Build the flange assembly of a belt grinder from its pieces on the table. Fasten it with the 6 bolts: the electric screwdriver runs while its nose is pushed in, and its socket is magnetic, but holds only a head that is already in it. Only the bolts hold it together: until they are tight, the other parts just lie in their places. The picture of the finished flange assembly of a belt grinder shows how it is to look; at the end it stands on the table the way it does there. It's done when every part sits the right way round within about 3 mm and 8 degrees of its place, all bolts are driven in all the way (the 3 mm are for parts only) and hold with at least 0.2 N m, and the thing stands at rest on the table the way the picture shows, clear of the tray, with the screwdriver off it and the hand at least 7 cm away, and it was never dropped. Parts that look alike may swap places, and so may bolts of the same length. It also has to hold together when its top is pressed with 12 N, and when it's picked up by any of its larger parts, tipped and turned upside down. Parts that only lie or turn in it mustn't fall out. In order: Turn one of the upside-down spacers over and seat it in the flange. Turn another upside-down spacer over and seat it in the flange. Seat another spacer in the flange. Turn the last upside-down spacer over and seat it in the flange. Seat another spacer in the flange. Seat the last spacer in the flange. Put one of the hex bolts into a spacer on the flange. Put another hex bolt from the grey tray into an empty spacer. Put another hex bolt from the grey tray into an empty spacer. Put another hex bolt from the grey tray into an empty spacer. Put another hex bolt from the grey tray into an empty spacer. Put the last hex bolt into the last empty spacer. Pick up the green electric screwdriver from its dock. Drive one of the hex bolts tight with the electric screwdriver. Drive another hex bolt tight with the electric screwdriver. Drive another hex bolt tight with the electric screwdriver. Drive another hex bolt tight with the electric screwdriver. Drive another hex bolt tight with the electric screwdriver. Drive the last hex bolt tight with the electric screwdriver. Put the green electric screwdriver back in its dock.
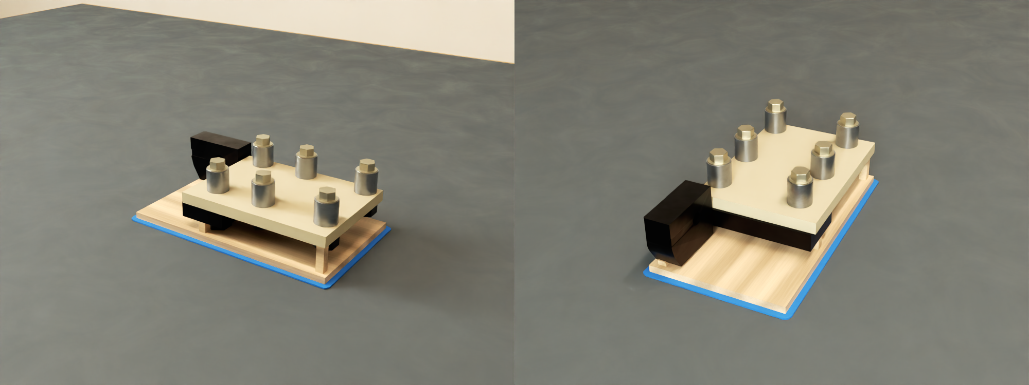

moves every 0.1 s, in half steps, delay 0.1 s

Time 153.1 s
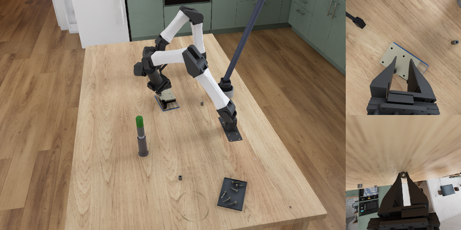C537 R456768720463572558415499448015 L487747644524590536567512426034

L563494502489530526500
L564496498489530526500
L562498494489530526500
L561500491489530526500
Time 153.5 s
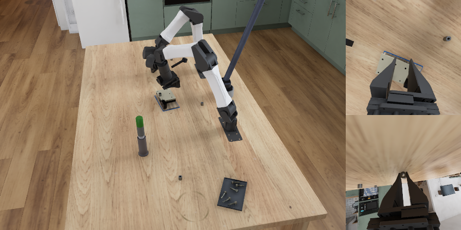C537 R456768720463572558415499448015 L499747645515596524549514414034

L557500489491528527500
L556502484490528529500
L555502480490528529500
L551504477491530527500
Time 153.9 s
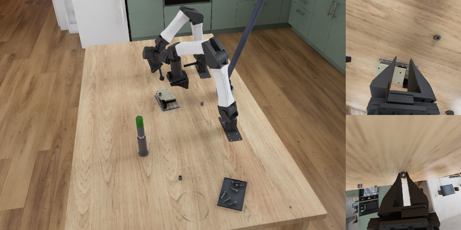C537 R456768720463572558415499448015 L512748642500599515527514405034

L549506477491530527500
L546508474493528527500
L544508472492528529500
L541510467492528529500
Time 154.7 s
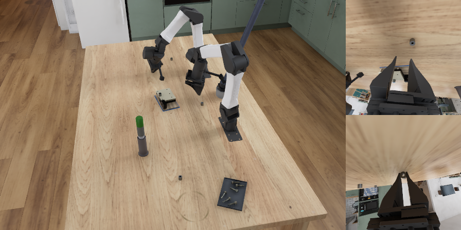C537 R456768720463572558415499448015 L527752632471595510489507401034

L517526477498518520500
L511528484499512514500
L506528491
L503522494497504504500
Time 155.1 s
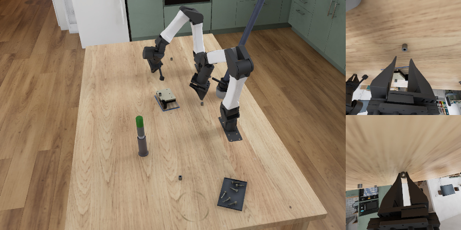C537 R456768720463572558415499448015 L530757628462592511479504402034

L500514498
hold
L500508498
hold
hold
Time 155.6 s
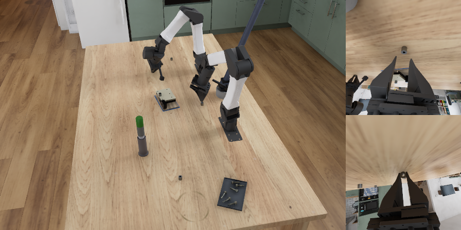C537 R456768720463572558415499448015 L530758628461591512479503402034

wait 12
L500508498
L502522500498502500500
L506534503498502498500
L506540501
L504536501
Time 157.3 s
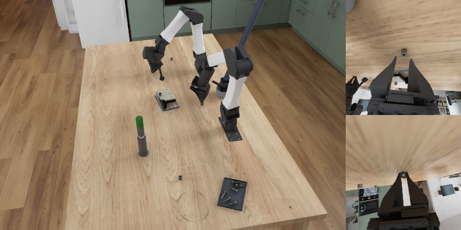C537 R456768720463572558415499448015 L530761628461591512479503402034

L504528501
L504518501
L504512501
hold
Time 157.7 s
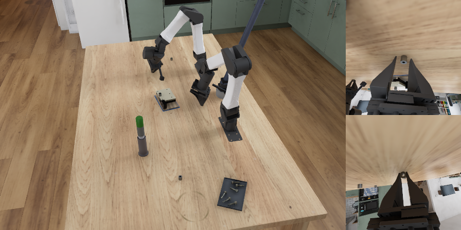C537 R456768720463572558415499448015 L531766629461591512478503402034

L504508499498500498500
hold
L502506498498500498476
L502504498
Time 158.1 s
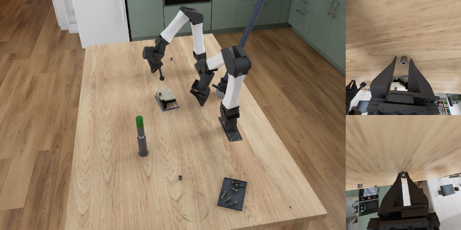C537 R456768720463572558415499448015 L531767629462592511478503402034

hold
hold
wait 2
L504504501500500500490
hold
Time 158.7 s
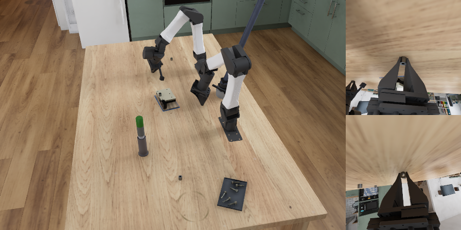C537 R456768720463572558415499448015 L531767628462592511478503402015

hold
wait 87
L500490500
L496466501
L486440508500504498500
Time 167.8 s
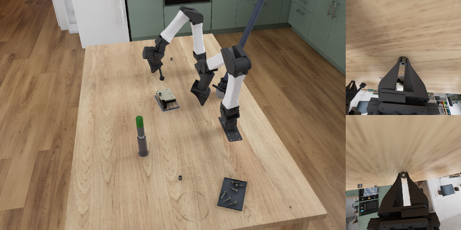C537 R456768720463572558415499448015 L531767628462592511479503402015

L474424517501510496500
L453426521501518496500
L435440522499524496500
L417460521497530495500
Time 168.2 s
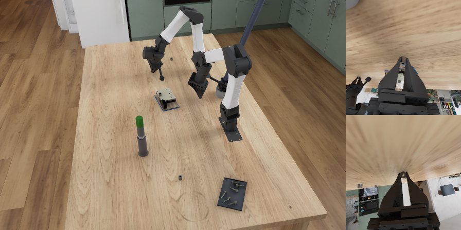C537 R456768720463572558415499448015 L524753631465593513470503405015

L404474522498532498500
L395482518500532500500
L393486514502530502500
L393492508504530503500
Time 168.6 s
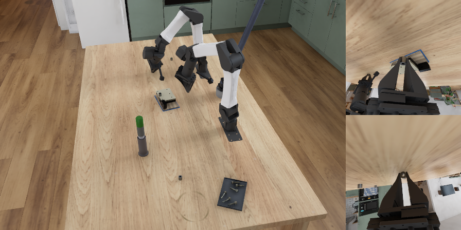C537 R456768720463572558415499448015 L509749634469593518453502412015

L394496500503528505500
L400502493503526507500
L406508490503524507500
L416514490503520507500
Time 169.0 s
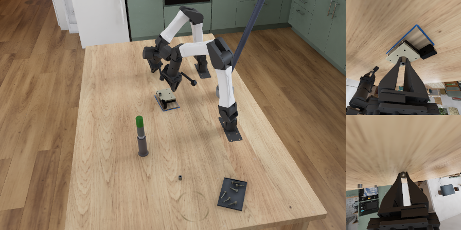C537 R456768720463572558415499448015 L490748634471592525437501422015

L427520490503516507500
L447528492501512504500
L471538492
L491534496
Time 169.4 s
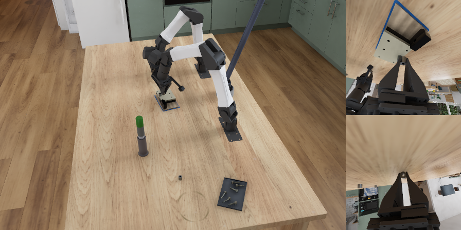C537 R456768720463572558415499448015 L476753631471591529428500431015

L498526498
L500518498
L500512498498500498500
hold
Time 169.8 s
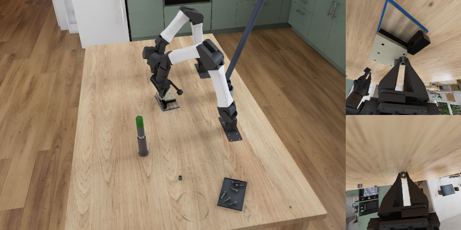C537 R456768720463572558415499448015 L475756631470591530428499431015

hold
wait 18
L500508498
L500512500500502502500
L498518500500504502500
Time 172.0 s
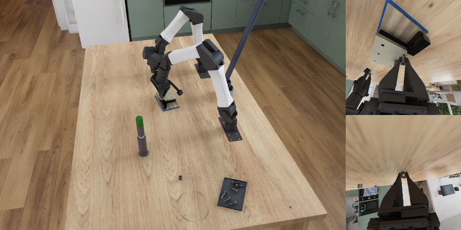C537 R456768720463572558415499448015 L475756632470591530428499431015

L499518496500504502500
L500512500
hold
hold
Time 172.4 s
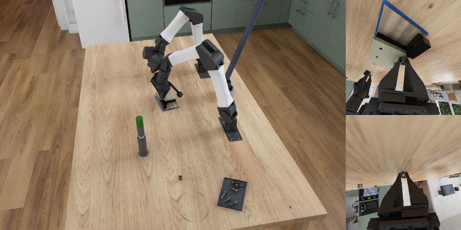C537 R456768720463572558415499448015 L475758631470590530427498432015

hold
L500506500
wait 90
R500490498 L500504500500500500514
R497462493498498502500 L500504500500500500512
R493436484494498501500
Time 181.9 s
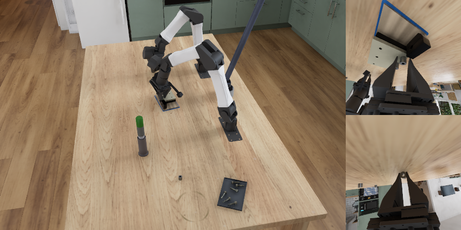C537 R457767720464573558415500447015 L475758632470590530427498432029

R494422468486496499500
R495438452479494492500 L500490500
R501474441472492484500 L500462500
R505500434470492478500 L498440487500500502500
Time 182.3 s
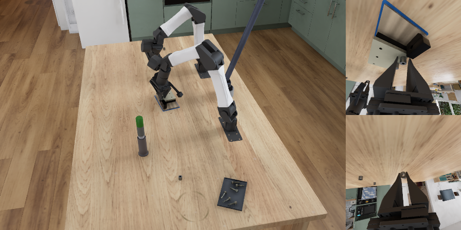C537 R457756714465579550417498445015 L475758631470591530427498432027

R507514430468492475500 L496430467495498505500
R508512428468494477500 L504442438489498506500
R509508431468494477500 L509468410485496505500
R510506429468494477500 L517490391481496504507
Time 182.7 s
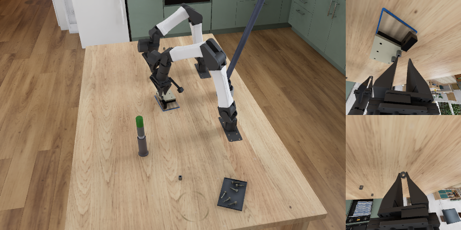C537 R459758700478594528419499441015 L476748621469592523428493431027

R512504429468496477500 L524504385477494502500
R514500429470496478500 L528508385476496497500
R516498430470498476500 L529508383476496497500
R516496430468498475500 L531508384474496495500
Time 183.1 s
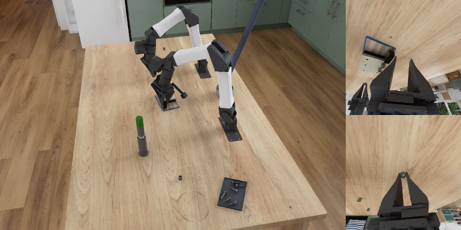C537 R461759688490599510421498439015 L480749602468594510430484431034

R515494432468498475500 L536508387475496493500
R515492434470500476500 L538508389475496491500
R515490434470500476500 L542508388475496491500
R515488434470500474500 L546508391474496489500
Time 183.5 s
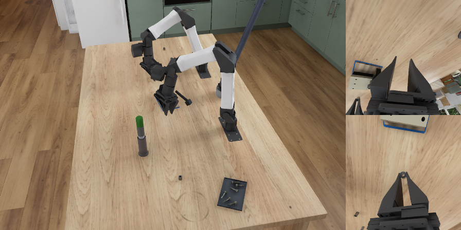C537 R464757675507599489421498439015 L486751580472596493431475432034

R515486434468502474500 L550510391474496485500
R515484436468502474500 L552508392475498481500
R514482438470504474500 L553504392476498479500
R510482439470504474500 L559502395478498475500
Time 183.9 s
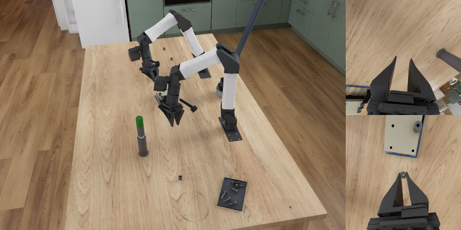C537 R467755664523592469420499439015 L494753560483596477429472435034

R509482443470504474500 L563504398479498471500
R506486448472504474500 L566504401482498466500
R505492454476504477500 L569504405485498462500
R503504464481504482500 L571502408487498461500
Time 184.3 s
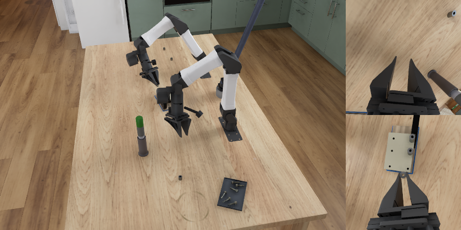C537 R469751654536580452419501441015 L505753540500593464425477438034

R507518477489502486500 L570500410489498461500
R505524487494502491500 L553496406493498462500
R505522495 L525492401496498467500
R504516499 L487488398499500475500
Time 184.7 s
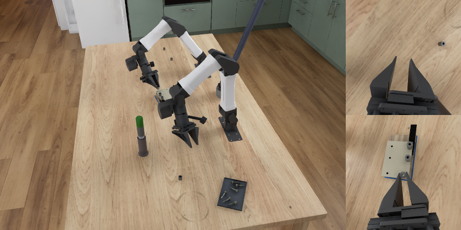C537 R469754650540574446418502442015 L516753522523588459422491438034

L460488401499500485500
L447494406
L446502410
L451512415
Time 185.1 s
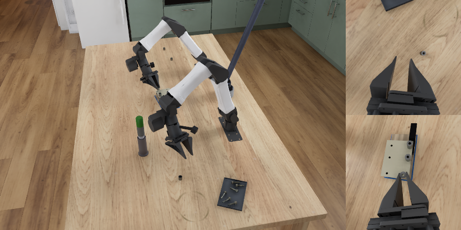C537 R469754650540574446418502442015 L508751504529586458422496438034

L460522423
L471528439
L483530460
L492528478
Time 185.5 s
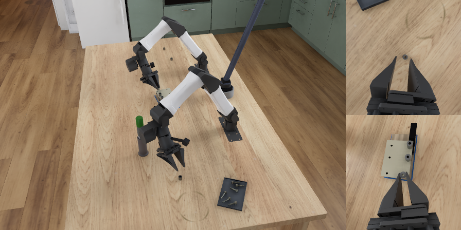C537 R469754650540574446418502442015 L501755491530586458422497438034

L498524491
L500518498500498498500
hold
hold
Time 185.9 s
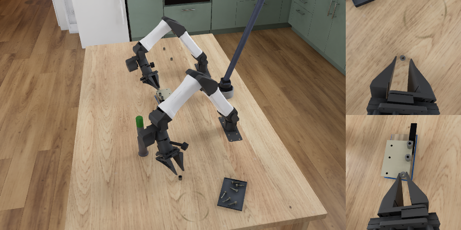C537 R469754650540574446418502442015 L500758490530586459422497437034

hold
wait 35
R503508496 L502512498
R499508494497500495500 L504524499499500496500
R495508493 L504534499
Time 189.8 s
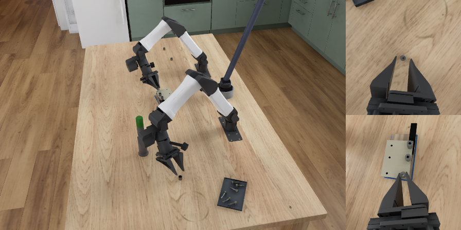C537 R469755650540574446418502442015 L500759490530586459422497437034

R494506491 L509538498
L506534499498500498500
L504526501
L504520499
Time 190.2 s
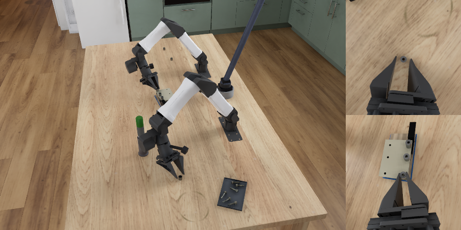C537 R469756649541573446418503442015 L500764490530585458422497437034

hold
hold
L506508501501500496476
hold
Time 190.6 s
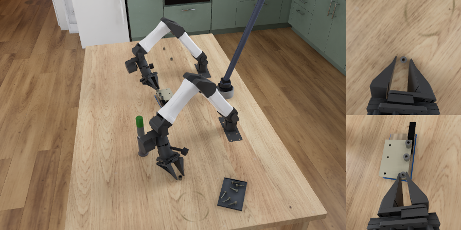C537 R469756649541573446418503442015 L500765489530585458422497437034

hold
hold
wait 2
L504510501501500496490
hold
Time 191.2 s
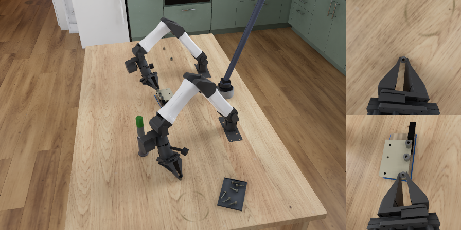C537 R469756649541573446418503442015 L500765490530585458422497437015

L506508499
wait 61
R499500496
R501502496 L502488500502500500500
R503504496496500499500 L500458502506500503500
R504506499 L498446510515502509500
R507508497498500500500 L497450518524504515500
